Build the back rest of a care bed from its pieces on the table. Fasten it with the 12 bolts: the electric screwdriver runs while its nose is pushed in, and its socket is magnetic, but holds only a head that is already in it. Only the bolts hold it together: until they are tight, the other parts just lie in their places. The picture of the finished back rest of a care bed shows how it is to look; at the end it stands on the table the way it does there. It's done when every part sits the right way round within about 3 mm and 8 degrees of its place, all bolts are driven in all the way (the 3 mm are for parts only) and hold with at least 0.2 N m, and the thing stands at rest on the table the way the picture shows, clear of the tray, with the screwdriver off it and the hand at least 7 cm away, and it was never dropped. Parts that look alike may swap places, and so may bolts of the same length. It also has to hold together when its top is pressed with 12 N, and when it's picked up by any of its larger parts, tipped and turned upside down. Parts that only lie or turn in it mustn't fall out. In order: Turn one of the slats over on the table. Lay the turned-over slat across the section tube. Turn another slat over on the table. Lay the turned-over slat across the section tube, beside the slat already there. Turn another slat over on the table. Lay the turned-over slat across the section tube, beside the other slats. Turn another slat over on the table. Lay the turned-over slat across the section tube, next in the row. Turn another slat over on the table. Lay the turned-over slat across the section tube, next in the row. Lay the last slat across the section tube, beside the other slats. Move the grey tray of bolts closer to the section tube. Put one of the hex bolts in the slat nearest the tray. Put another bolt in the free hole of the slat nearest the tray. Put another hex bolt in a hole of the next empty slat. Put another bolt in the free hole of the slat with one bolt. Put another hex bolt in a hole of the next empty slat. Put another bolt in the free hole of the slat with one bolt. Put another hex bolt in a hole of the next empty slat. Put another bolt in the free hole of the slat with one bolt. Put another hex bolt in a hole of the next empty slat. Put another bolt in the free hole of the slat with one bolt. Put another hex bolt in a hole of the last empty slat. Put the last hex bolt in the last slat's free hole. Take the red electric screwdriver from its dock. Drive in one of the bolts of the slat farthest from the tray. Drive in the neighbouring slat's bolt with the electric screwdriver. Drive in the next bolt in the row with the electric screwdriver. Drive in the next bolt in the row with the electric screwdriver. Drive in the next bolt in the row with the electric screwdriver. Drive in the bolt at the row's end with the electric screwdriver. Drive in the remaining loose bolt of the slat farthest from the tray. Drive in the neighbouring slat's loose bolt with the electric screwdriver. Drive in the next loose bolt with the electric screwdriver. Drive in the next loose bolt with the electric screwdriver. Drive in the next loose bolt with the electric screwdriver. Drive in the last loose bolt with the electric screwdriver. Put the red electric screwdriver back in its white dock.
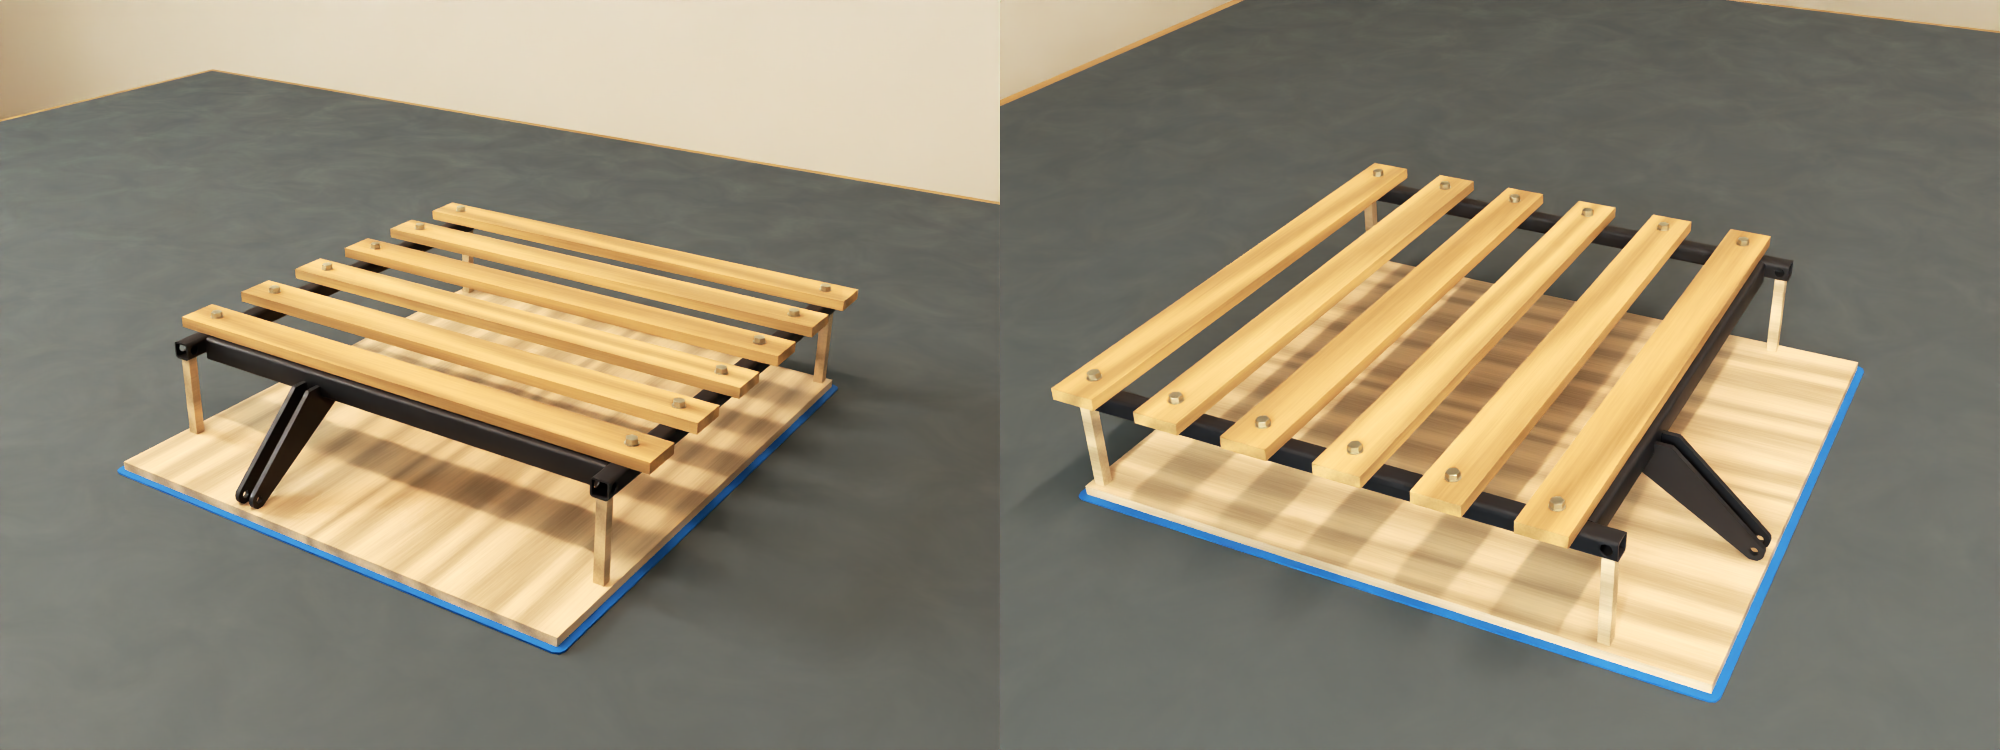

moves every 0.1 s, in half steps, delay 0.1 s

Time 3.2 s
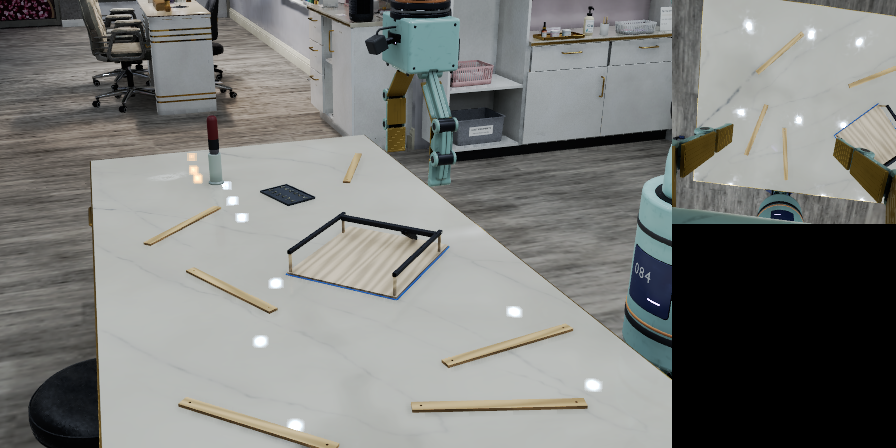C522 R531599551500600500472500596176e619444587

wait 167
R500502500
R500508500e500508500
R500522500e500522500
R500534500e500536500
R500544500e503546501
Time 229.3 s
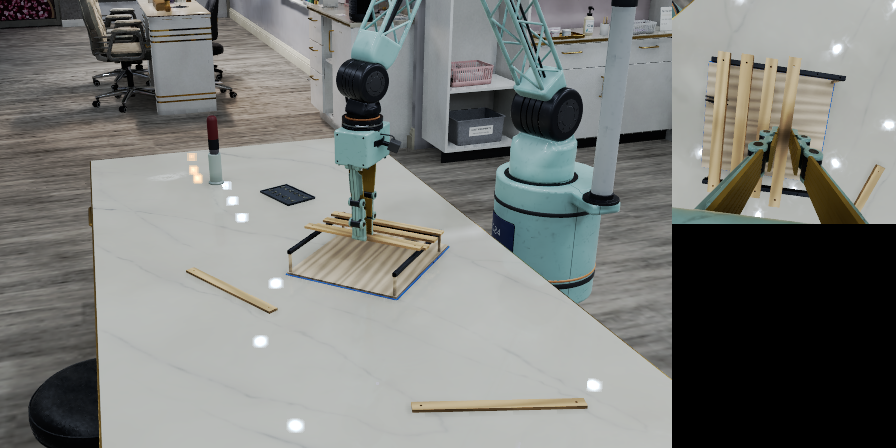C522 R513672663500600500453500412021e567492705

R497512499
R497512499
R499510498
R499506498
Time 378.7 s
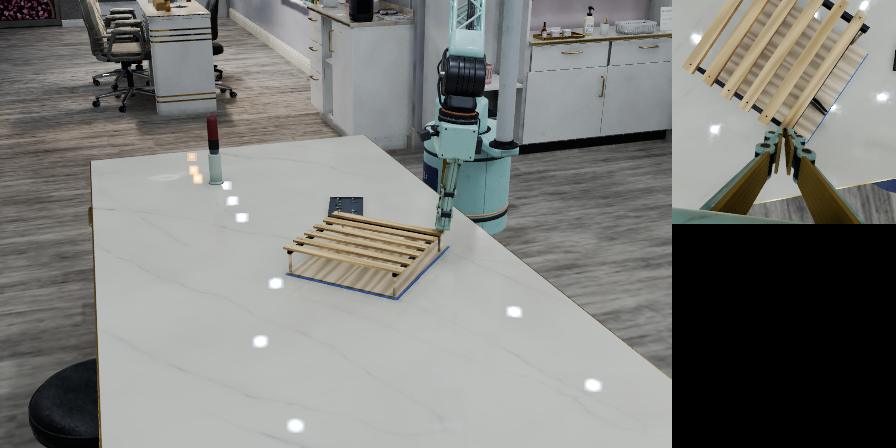C522 R561674678490600497503503600005e582512768

R500504500
R500504500
R500504500
R500504500
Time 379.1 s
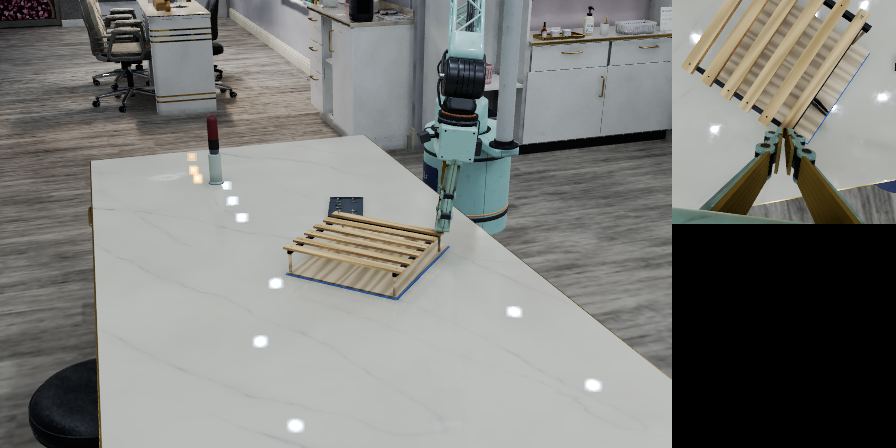C522 R560675678490600497503503600005e582512768

R502504499
hold
hold
hold
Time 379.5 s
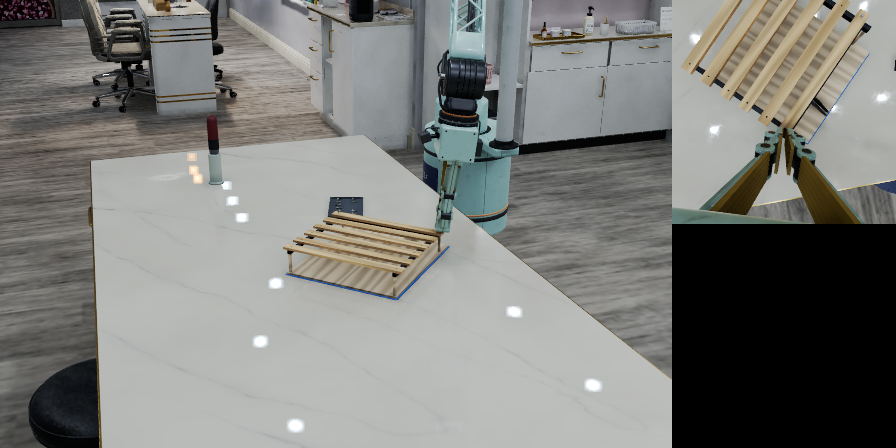C522 R561675678490599498503503600005e582512767

hold
hold
hold
hold
hold
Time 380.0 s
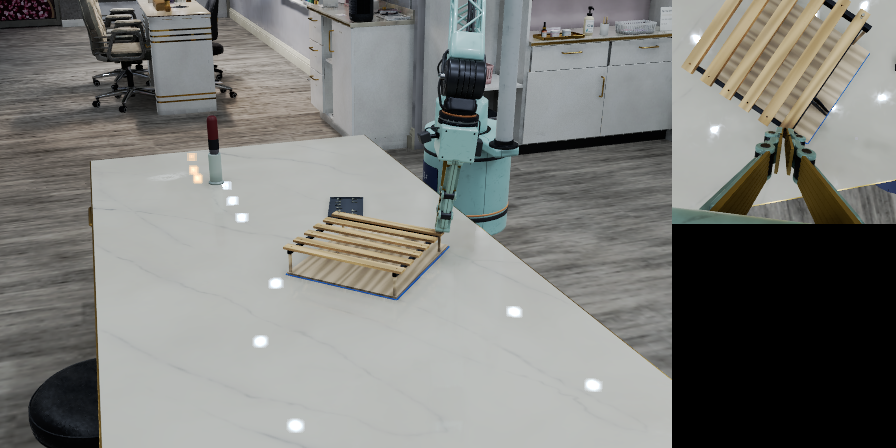C522 R561675678490599497503503600005e582512768

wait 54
R498502501
R498500501500502500514
R500500500500502500505
hold
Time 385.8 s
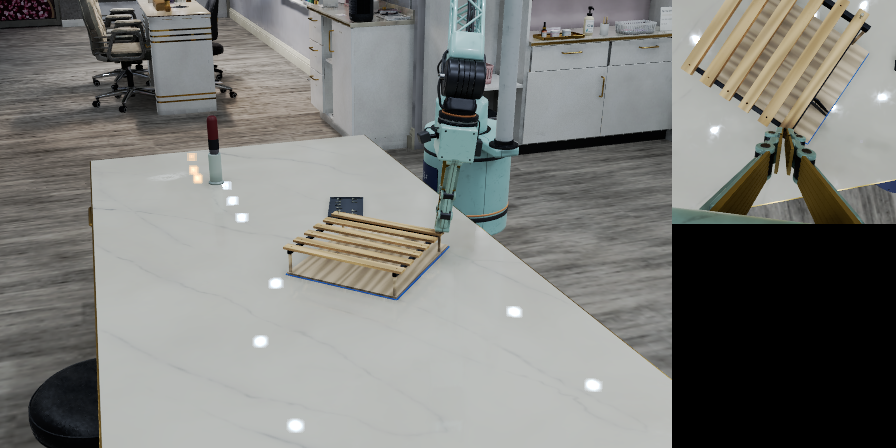C522 R560675678490599497504503600008e582512768

hold
hold
hold
R499498503
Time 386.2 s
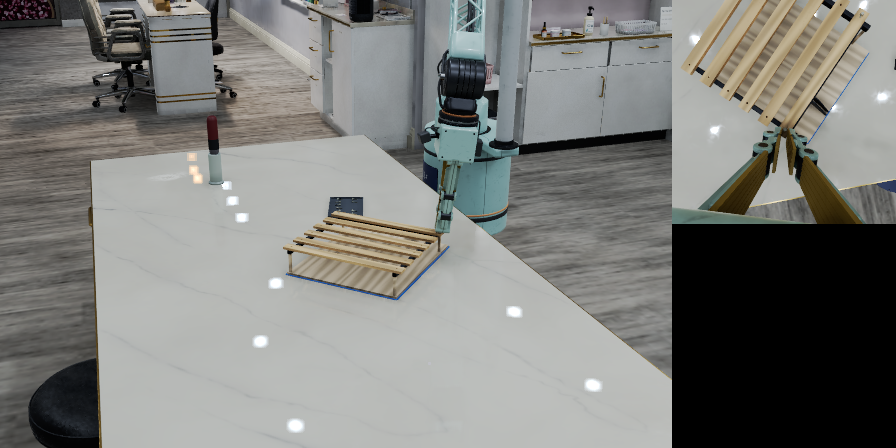C522 R561675678490599498504503600011e582512768

R497490504502500499500
R492478511501500493500
R482468526499500487500
R468462545499498478503
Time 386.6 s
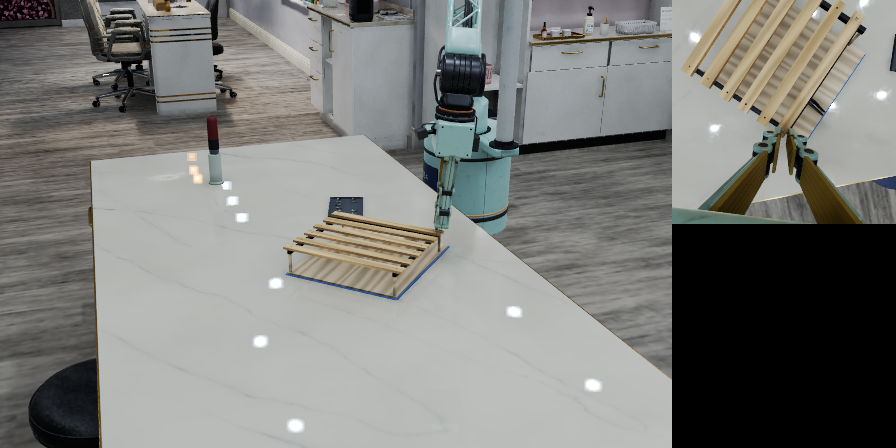C522 R559672680493600498504502600011e581511769

R455466559499498469500
R443476567500500463500
R438488570502500462500
R434498571502500462500
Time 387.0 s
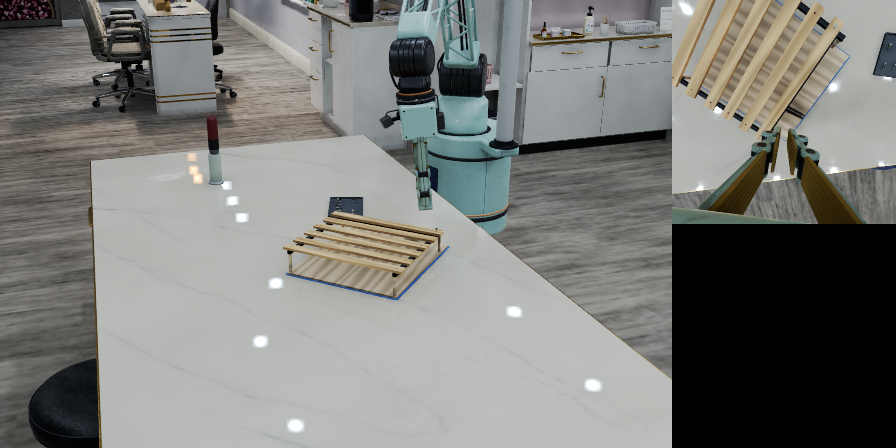C522 R549665693514599496503503600014e568504780

R431500570502500462500
R432502571502500462500
R436508574502500462500
R437510576502500462500
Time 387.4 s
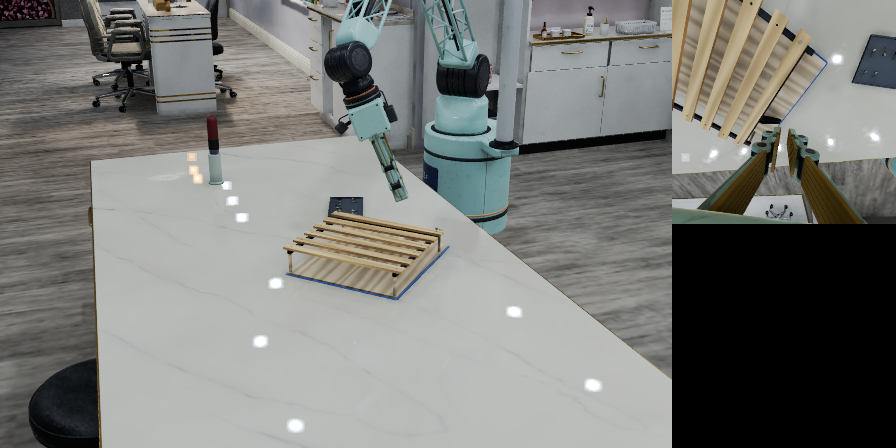C522 R535665709540592496504502600014e547506786

R438512575502498462500
R438518575502498462500
R438522575502500462500
R440526574500500463500
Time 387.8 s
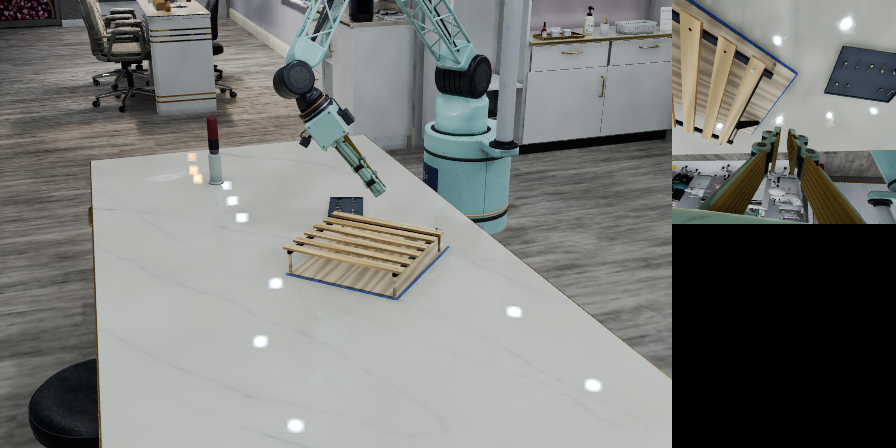C522 R521668725563578496504502600014e525515790

R441528571500498463500
R443530570502498462500
R446534568502498462500
R446538568500500463500
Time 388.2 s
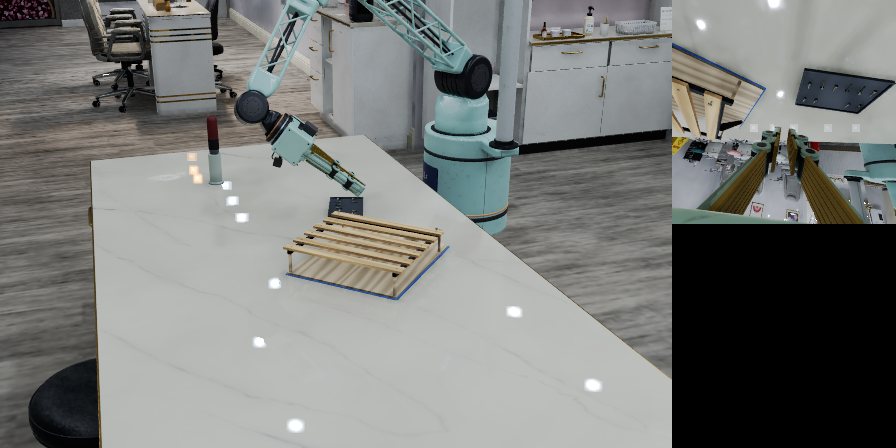C522 R509674741581558496505501600014e501532794

R445540566500500463500
R448544563500498463500
R455550552501498468500
R469546540500498475500
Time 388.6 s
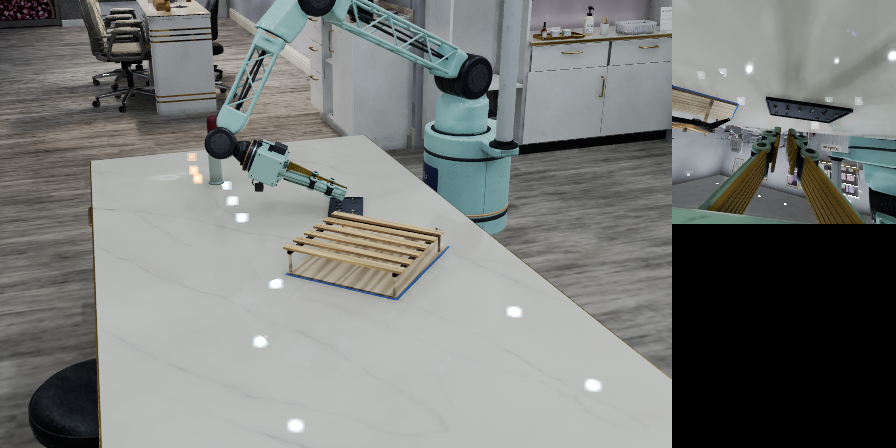C522 R497683755593536495505501600014e480555798

R484532525500500484500
R494520510
R499508503501498497500
hold
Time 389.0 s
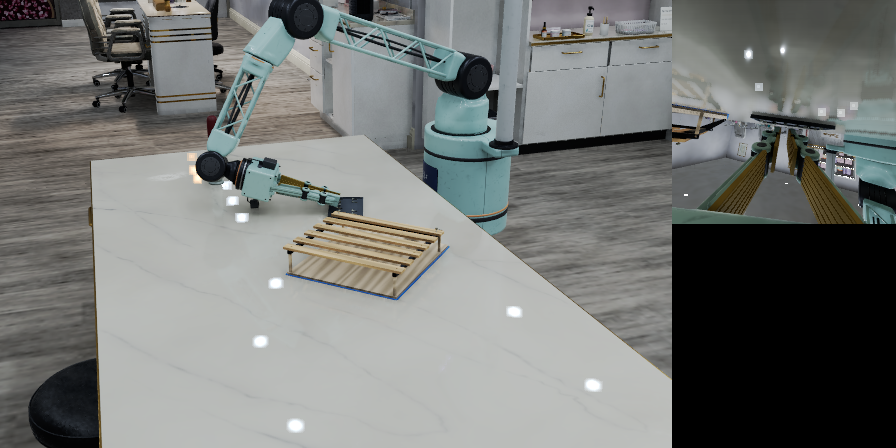C522 R494689759596526495505500600014e470570800

hold
hold
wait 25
R500502500500500500497
R502504499500496500507
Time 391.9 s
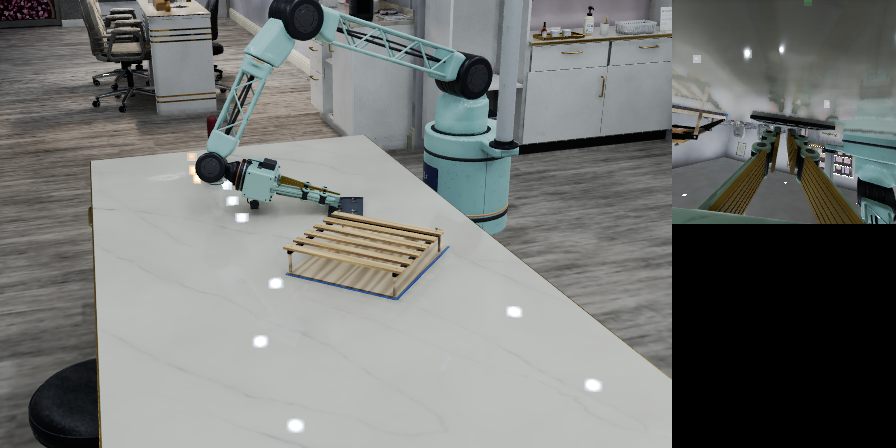C522 R494689759597526496504500600014e470571799

R502506499
R502508499500496500500
R500510500
R500510500
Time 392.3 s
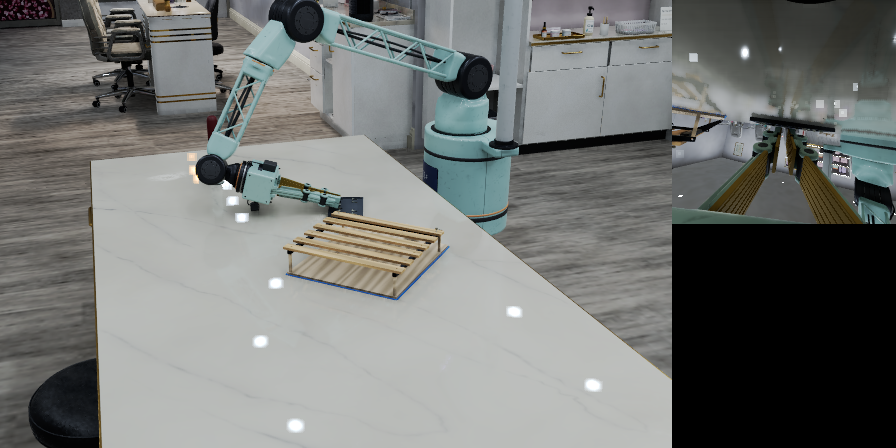C522 R494690759597526498502500600011e471572798

R500508500
R500504500
R497504499
hold
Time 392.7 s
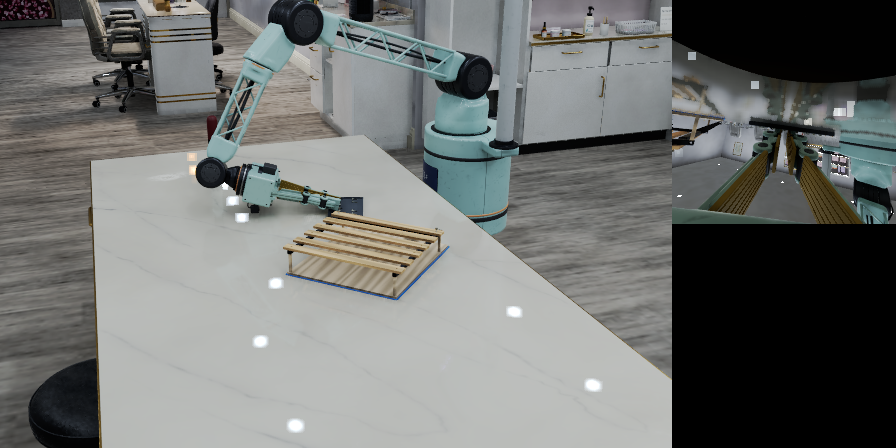C522 R494692759597526499502500600011e470574798

hold
R500504500
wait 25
R500504500501500502494
R500504500501500502494
R500504500501500502494
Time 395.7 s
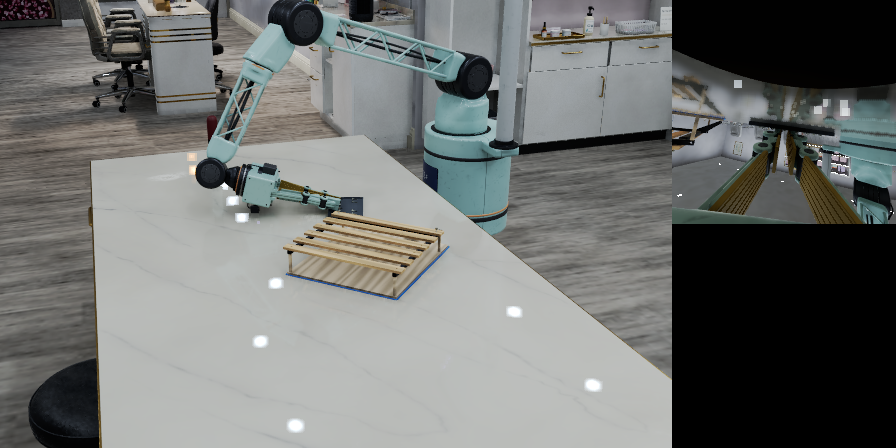C522 R494692759597525498502500600011e470574798

R500504500499500503490
hold
hold
R500502500
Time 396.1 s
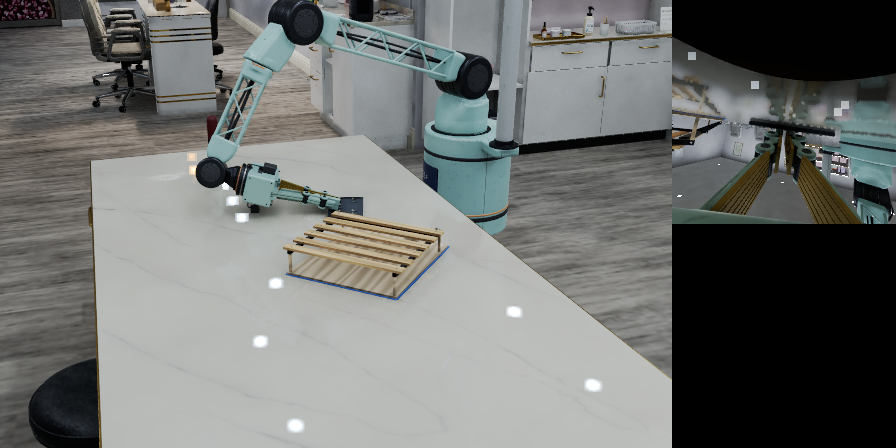C522 R494692759597526498502500600006e470574798

R499494498
R499482498500498504500
R501460497500496512500
R502440495502494520500
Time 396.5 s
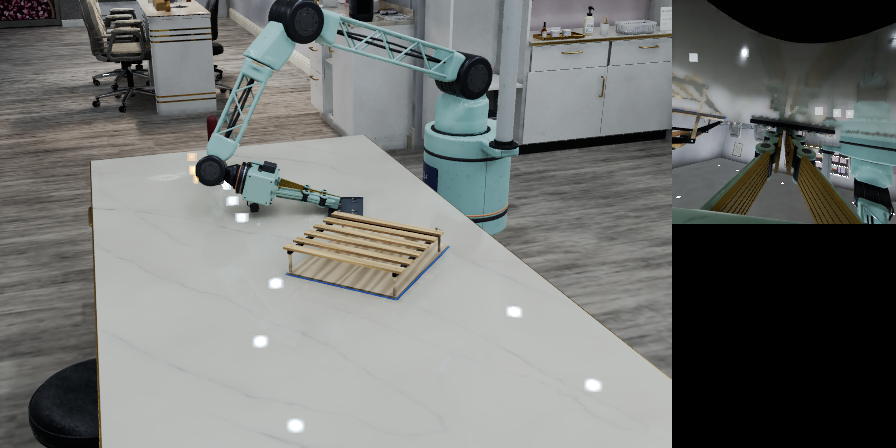C522 R494690759596527499501500600005e471572798

R500426491502490529500
R499420487499486532500
R500418484499484532500
R500422479499486532500
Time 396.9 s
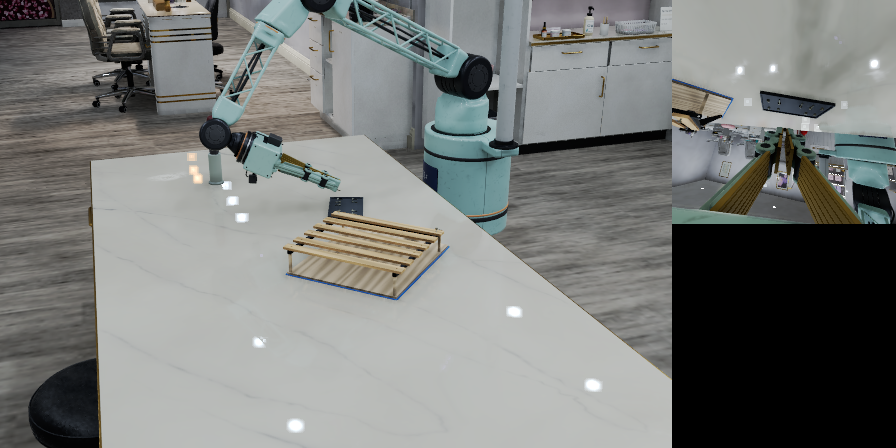C522 R494675757589544504495500600005e483549799

R498426476498486530500
R497428474497486531500
R498430467497488531500
R499434457494488531500
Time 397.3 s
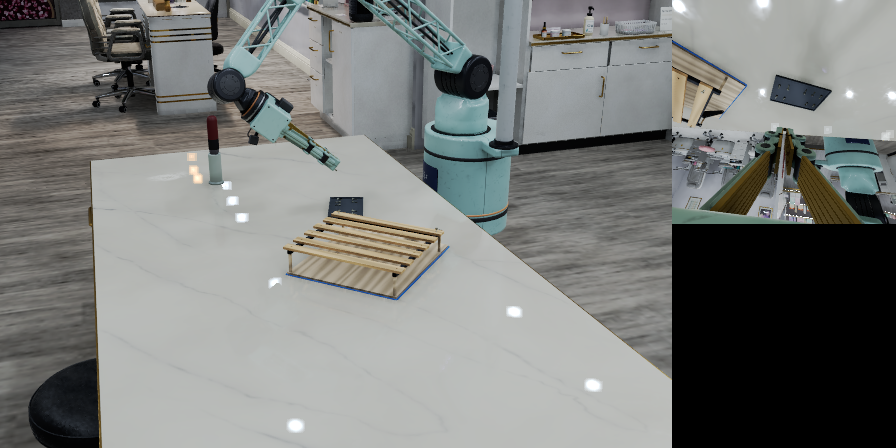C522 R493658752575565512485499599005e501528800

R497444449494486531500
R498456442494488531500
R497468431494488531500
R498480426492488532500
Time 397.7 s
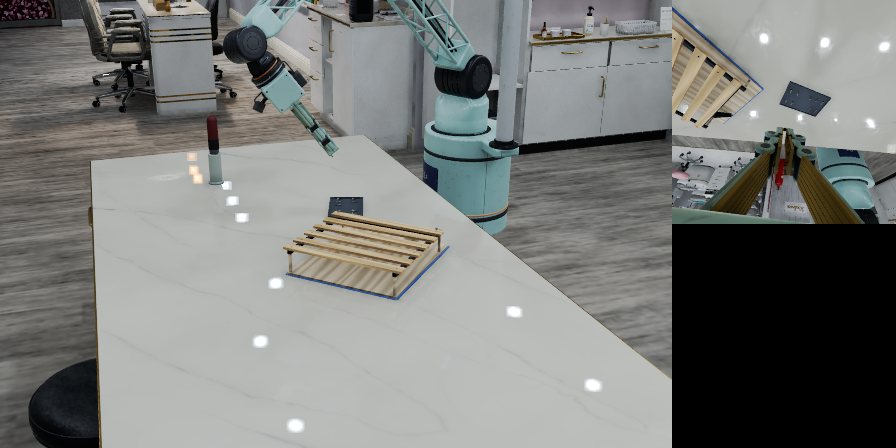C522 R493645741556581515476498597005e517515799

R497498424490488531500
R497514424488488532500
R495530425488488532500
R497538428488488532500
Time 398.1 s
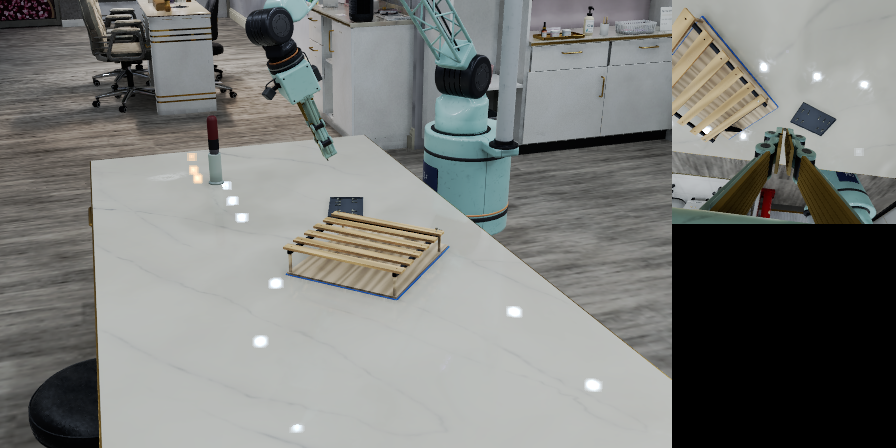C522 R492644724535592515467497594005e528511793

R498546430486488533500
R499552432483488532500
R498558437482488533500
R496562443483488532500
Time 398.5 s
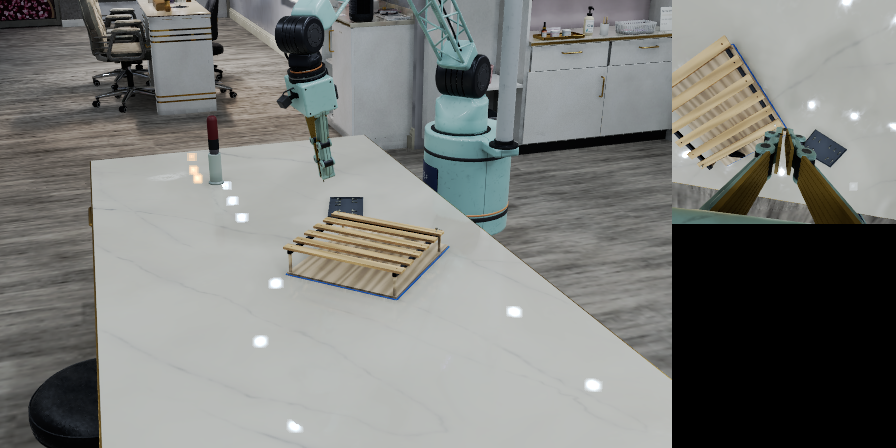C522 R491653709513599511459496591005e537512786

R497560449483488527500
R497554461486490524500
R499538478490494515500
R501522490
